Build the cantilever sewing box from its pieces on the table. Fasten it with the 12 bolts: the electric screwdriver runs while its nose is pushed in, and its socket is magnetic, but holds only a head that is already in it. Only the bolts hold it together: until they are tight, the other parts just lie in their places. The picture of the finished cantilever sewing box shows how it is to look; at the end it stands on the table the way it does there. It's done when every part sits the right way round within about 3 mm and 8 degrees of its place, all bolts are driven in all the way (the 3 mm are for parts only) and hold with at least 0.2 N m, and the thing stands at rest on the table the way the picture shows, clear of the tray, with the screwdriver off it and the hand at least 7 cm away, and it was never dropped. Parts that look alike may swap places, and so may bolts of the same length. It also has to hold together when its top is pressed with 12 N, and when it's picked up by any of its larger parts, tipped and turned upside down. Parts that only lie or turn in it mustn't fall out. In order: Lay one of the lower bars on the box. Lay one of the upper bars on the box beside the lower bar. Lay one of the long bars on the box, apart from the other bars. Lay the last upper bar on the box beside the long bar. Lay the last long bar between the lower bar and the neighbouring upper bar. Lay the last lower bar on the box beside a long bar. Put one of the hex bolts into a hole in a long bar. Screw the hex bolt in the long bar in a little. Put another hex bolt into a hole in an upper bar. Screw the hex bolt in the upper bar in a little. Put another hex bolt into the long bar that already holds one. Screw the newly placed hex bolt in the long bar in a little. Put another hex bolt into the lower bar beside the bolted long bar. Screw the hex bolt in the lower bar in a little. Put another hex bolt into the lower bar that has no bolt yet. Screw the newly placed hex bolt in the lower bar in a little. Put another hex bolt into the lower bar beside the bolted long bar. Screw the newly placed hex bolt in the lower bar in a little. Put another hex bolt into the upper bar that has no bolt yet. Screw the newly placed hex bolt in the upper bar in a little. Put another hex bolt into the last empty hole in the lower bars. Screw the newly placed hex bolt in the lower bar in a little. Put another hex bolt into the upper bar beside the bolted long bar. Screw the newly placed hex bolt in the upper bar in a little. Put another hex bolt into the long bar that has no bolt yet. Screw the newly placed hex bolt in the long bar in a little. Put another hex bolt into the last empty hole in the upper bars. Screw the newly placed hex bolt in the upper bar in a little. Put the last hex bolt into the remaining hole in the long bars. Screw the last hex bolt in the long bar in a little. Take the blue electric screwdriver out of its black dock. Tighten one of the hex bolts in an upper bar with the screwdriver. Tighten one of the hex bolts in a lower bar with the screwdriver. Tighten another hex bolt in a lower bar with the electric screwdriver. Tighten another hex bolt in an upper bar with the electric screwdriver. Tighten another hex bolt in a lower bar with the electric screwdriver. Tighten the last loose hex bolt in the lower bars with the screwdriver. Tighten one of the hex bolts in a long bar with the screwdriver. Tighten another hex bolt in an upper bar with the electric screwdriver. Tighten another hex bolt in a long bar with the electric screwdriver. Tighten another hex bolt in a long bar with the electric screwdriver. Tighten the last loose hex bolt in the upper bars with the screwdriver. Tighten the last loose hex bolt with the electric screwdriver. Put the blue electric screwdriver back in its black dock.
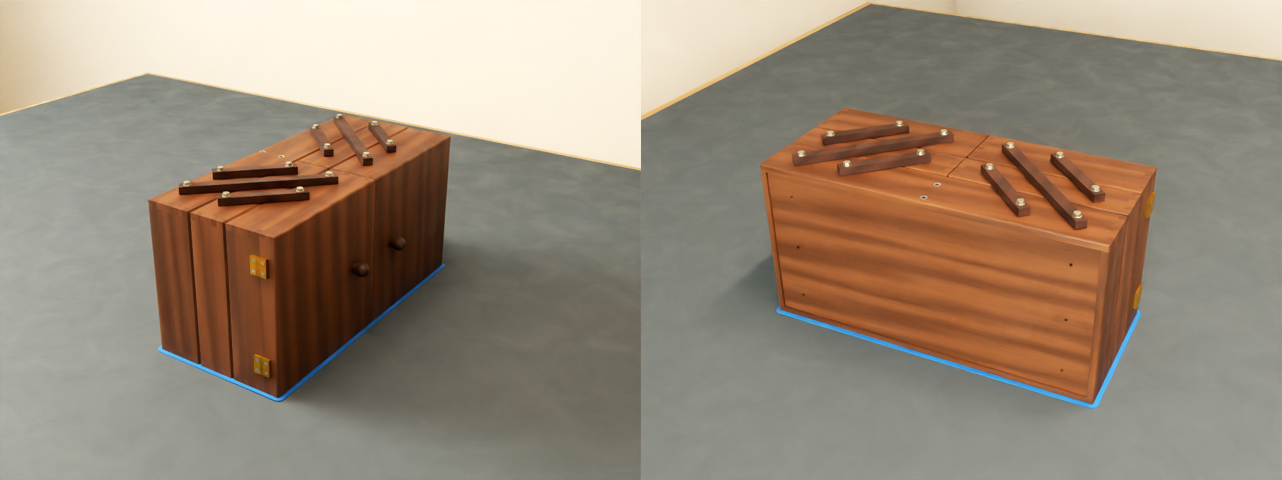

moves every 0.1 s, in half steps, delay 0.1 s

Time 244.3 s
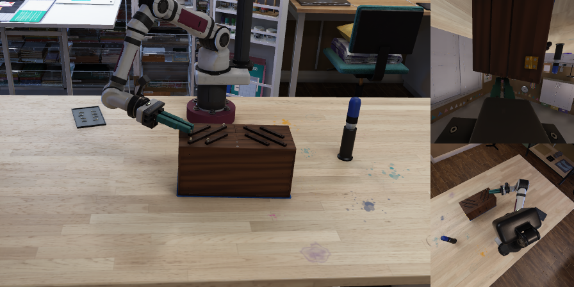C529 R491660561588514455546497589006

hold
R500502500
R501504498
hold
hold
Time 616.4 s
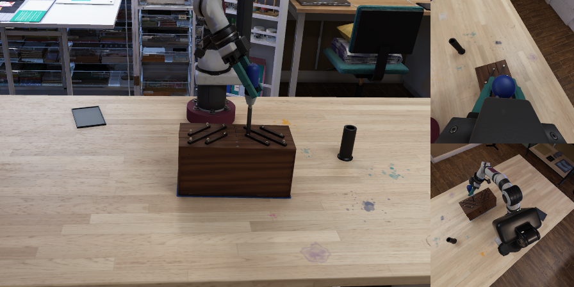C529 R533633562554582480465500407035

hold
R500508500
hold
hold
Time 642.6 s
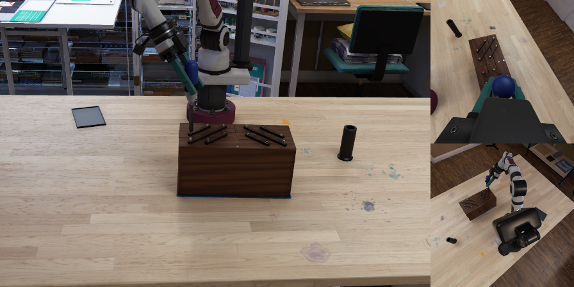C529 R494632561553582479464500407035

hold
R501512498
hold
hold
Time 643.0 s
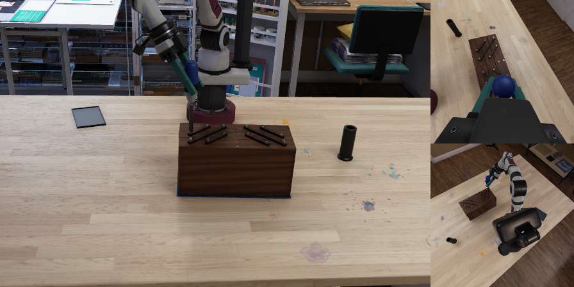C529 R495633561554582480464501407035

R500508500
hold
R500508500
hold
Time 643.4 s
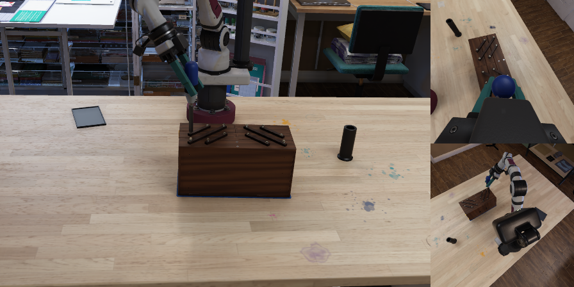C529 R495633561554582480464501407035

hold
R500508500
hold
hold
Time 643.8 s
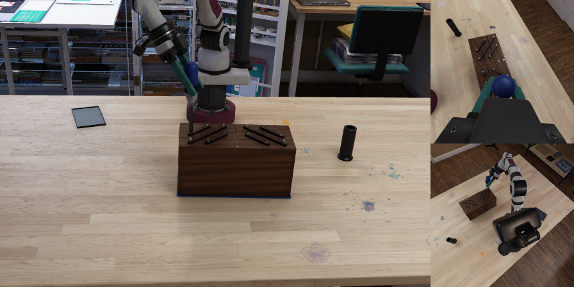C529 R495633561554582480464500407035

R500508500
hold
hold
R500508500
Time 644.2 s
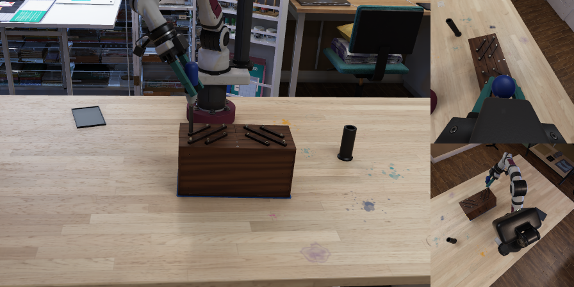C529 R495633561554582480464500407035

hold
hold
hold
hold
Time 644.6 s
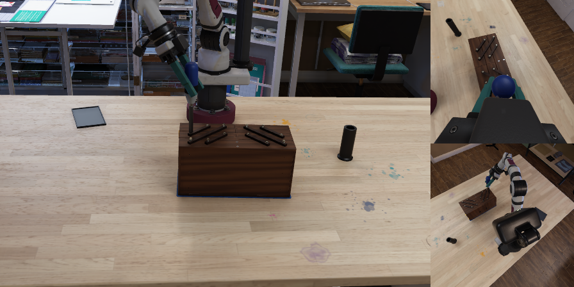C529 R495634561554582480464500407035

hold
hold
hold
hold
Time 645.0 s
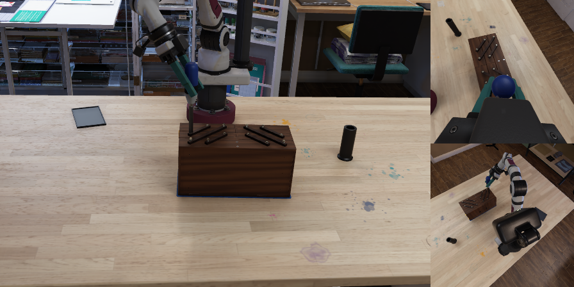C529 R495634561554582480464500407035

hold
hold
hold
hold
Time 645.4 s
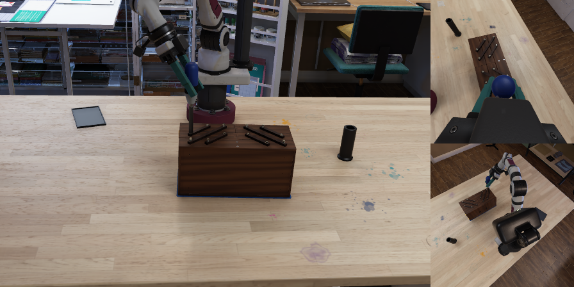C529 R495634561554582480464500407035

hold
hold
hold
hold
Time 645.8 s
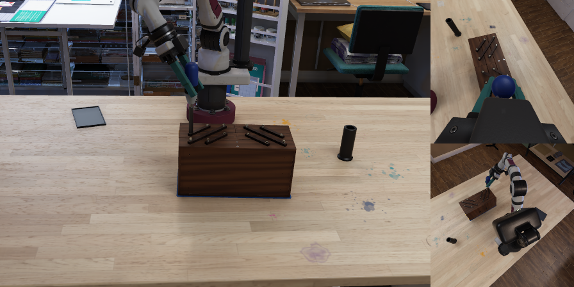C529 R495634561554582480464500407035

hold
hold
hold
hold
